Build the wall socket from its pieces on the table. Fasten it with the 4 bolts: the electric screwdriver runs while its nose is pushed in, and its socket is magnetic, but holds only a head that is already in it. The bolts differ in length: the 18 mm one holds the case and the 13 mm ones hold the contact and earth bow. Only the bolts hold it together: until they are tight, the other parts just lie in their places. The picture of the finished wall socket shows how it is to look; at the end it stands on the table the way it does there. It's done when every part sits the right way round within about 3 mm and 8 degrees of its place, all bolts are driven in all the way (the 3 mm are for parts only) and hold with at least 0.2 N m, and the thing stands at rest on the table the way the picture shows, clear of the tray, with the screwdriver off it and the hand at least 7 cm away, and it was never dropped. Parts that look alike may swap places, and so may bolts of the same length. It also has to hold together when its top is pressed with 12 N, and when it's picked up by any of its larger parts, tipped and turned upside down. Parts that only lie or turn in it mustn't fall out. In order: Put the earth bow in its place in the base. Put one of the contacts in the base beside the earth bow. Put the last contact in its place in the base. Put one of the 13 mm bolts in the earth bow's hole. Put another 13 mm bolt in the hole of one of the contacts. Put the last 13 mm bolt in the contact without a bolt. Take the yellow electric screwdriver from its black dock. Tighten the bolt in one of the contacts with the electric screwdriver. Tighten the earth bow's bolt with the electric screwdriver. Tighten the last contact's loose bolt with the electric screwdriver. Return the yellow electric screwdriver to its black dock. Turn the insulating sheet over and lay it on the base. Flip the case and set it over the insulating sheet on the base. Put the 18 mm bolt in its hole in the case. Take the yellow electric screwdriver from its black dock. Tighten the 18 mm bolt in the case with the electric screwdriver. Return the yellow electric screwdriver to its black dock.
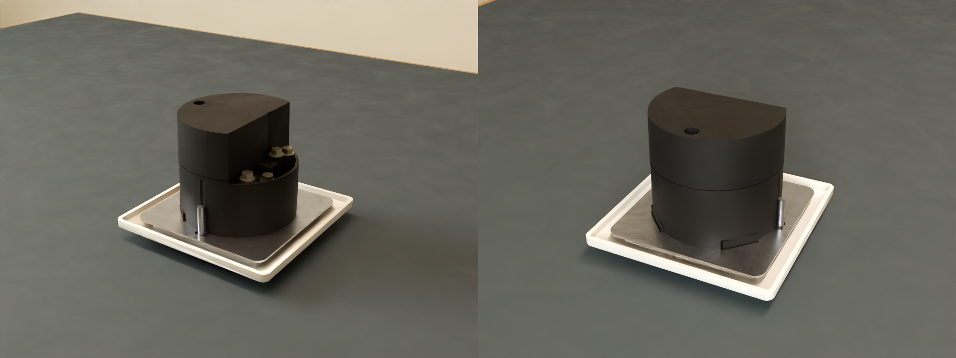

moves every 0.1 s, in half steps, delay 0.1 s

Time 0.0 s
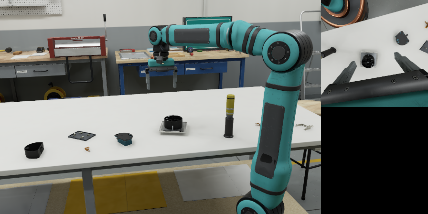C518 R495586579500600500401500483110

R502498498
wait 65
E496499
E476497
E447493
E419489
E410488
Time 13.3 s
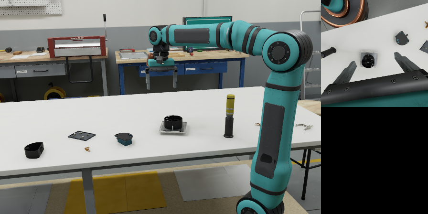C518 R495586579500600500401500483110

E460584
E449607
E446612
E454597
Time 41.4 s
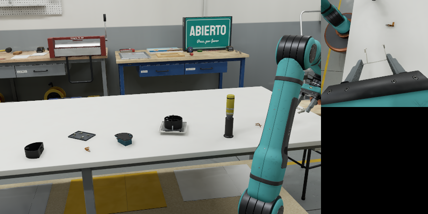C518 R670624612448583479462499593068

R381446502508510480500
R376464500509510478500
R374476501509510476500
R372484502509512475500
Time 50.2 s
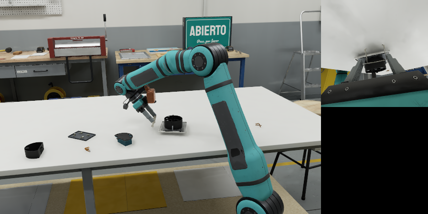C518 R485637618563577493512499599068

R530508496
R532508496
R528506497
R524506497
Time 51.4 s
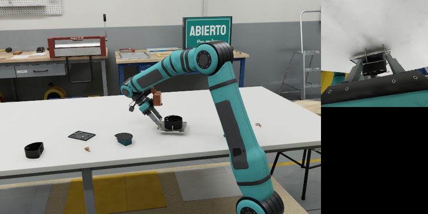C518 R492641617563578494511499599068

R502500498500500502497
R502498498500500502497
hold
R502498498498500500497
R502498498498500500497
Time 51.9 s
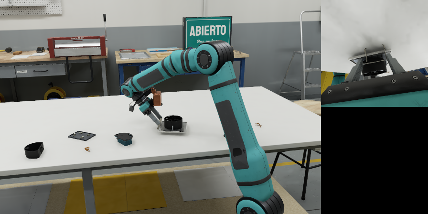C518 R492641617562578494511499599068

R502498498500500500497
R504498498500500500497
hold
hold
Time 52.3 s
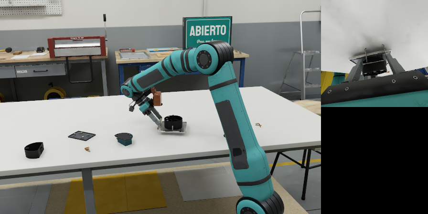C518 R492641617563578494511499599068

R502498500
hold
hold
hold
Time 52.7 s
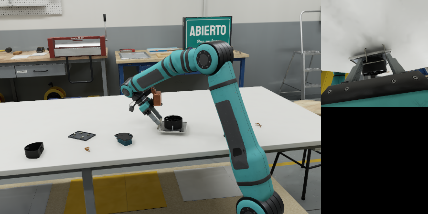C518 R492641617563578493511499599068

hold
R502500498500500500514
R502498498500500500512
hold
R500492500
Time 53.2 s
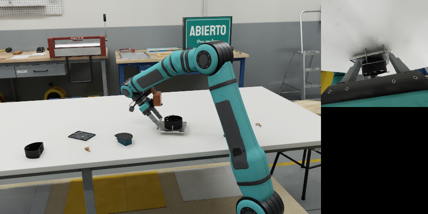C518 R492641617563578493511500599080

R496484500
R490474501
R484462502500500502500
R484456504503494506500
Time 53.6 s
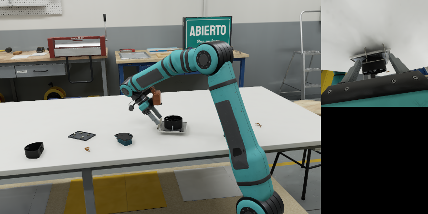C518 R491639617563578493511500599080

R487454506503486510500
R497458506506476515500
R503464510506466520497
R507472512505462522500
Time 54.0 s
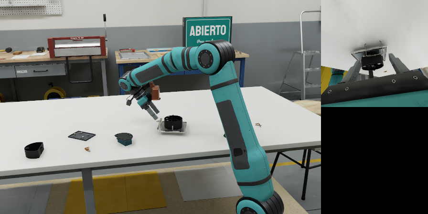C518 R489632618559580498505499600080

R508480514504460524497
R507486512503460524500
R507490513503460527497
R507494509502458525500
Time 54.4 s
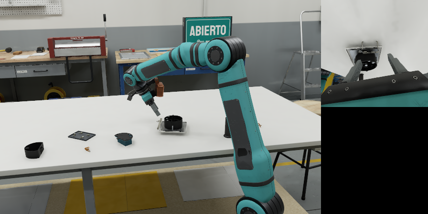C518 R490629621545588513480495598071

R506494510500458525497
R506496508497458524500
R505496508496460524497
R505498509494460524500
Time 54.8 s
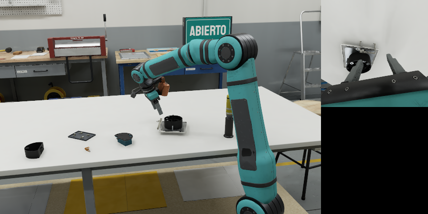C518 R491629623528594521458492590065

R505496507495460524497
R504498505493460524500
R505496503492460523497
R505496504489460522500
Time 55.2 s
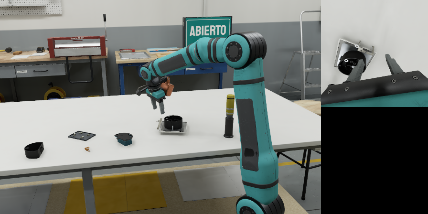C518 R491629624512597522441489580062

R506498502488458521497
R507498501487458520500
R507498501487458521497
R507498499487460519500
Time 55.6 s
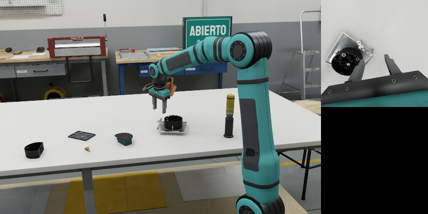C518 R492629625496599516425486565056

R507498499486460518497
R507500500484460516500
R509502499482458516497
R509506500481458515500
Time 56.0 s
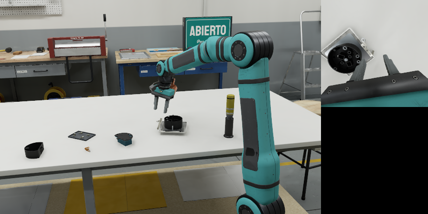C518 R493629625482598504412482544047

R511510499482458513497
R511514500481460512500
R510516499482462510497
R508514498484468509500
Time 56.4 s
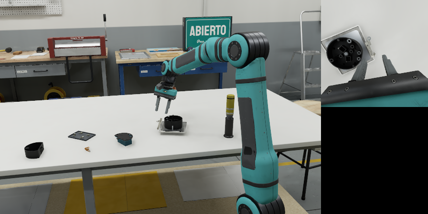C518 R494631625476597490406479527044

R508514498487476505497
R506508497493486503500
R504502497496494501497
R502498498
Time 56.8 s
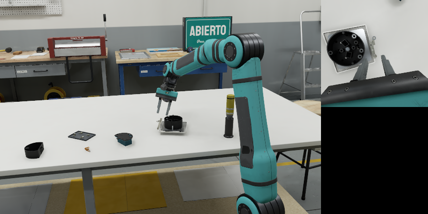C518 R495634625475594478403477513035

R500498500500500500497
R500498500
R502498498500500500497
hold
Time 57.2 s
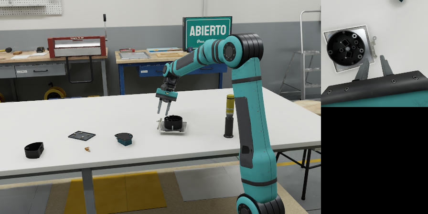C518 R495634625475594477403477513032

R502496498500500500497
hold
hold
hold
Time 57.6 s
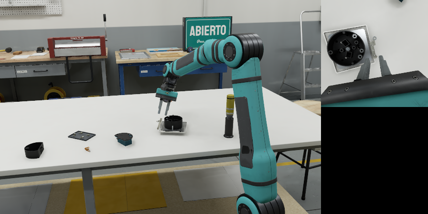C518 R495634625475594477403477513026

hold
hold
R502498500500500500503
hold
R502498500500500500497
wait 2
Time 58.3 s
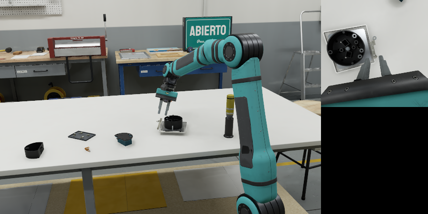C518 R495634625475594477403478513024

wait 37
R502500498500500502496
R499504496
R499510494501500504500
R497518492503500506500
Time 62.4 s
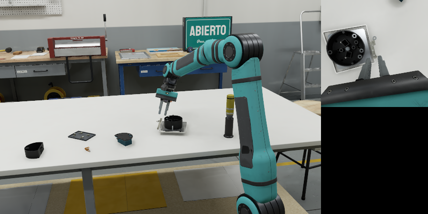C518 R495635625475594477404477513020

R497522494503500508500
R497522494
R497516496501500504503
R498510498
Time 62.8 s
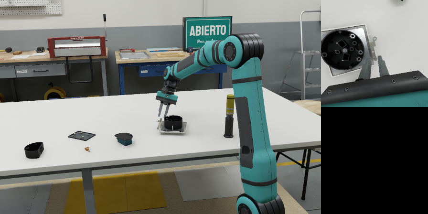C518 R494639624471593478404474512020

R500506498500500502497
hold
hold
hold
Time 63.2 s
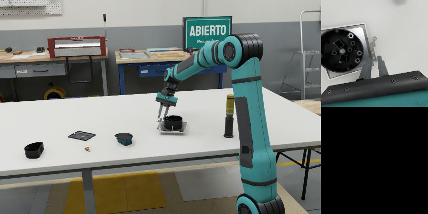C518 R494640624471593478405473512019

R502496498500500500496
hold
R502496498500500500486
hold
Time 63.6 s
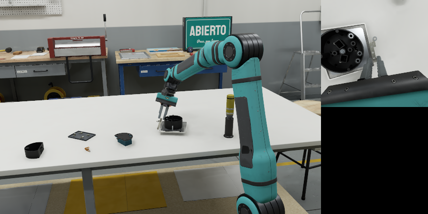C518 R494640624471593478405473512009

R502498500
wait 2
R500496500
R496494501
R492486501
R488476500500502500500
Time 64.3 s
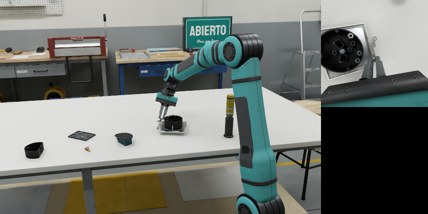C518 R493640624471593478405473512010

R492458499500506500500
R496444499500514498500
R507434495499524496500
R514436488499534494500
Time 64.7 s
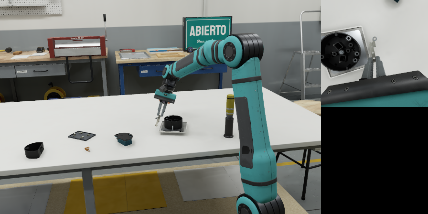C518 R492634625470593479405473515010

R519440484499540494500
R523446484499544494500
R525456486496546493500
R525462488495546493500
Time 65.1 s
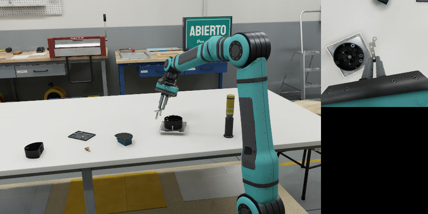C518 R494625623470594485410476536010

R526470485497546493500
R526476485496544493500
R526480485496544493500
R527480489495544494500
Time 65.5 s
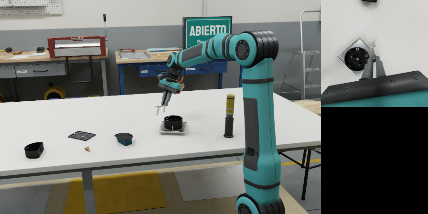C518 R499619620470595491424482562010

R526480488495546494500
R527482485494546494500
R526482483493546496500
R528482483492546497500
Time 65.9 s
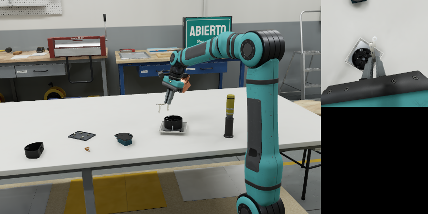C518 R503616618471596496440486579010

R526482486493546496500
R527482485493546496500
R526486483493546497500
R526492483493544497500
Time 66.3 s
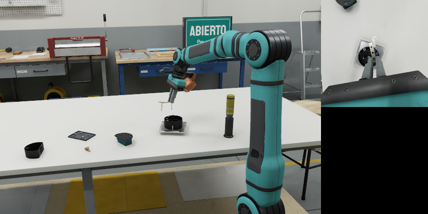C518 R507614616473596499463490592010

R526500483492544498500
R527506484492544500500
R525516484492544501500
R524522483492542499500
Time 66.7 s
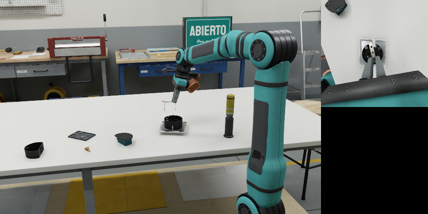C518 R512614613474597502492495600010

R519522487494534500500
R514522492496524500500
R508516495
R504510498500506500500
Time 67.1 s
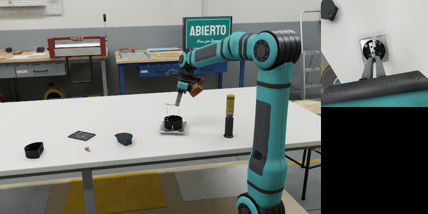C518 R514618611475597504510499600010

hold
R502502500
hold
hold
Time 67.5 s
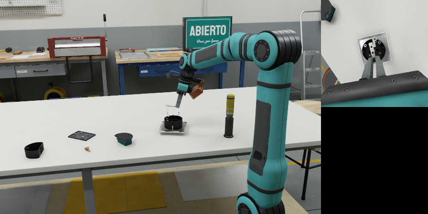C518 R515619611475597504512499599010

R500498498
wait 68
R502500498
R501506496496500500500
R501510494494500499500
